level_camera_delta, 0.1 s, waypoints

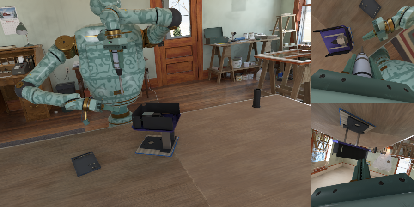R -216 367 970, 96 29 2, -15 44 89, 2. L -184 161 995, 0 100 0, -77 0 64, 36. Base. Camera 537, -3 34 94, 100 9 0

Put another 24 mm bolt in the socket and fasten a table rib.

R513495515529507487498 L500499499500500500490 B500499500
